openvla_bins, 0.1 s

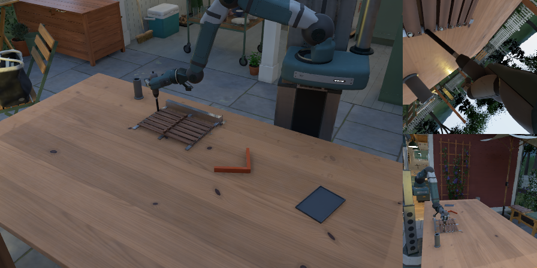R -241 -247 1672, -65 -34 68, -73 53 -43, 0, tips 35 63 103, 20 37 68, 6 35 70. Base. Camera 880, -1 -83 -55

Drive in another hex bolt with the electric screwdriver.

126 132 121 140 123 123 0 128 128 128 128 128 128 128 128 128 128 128 128
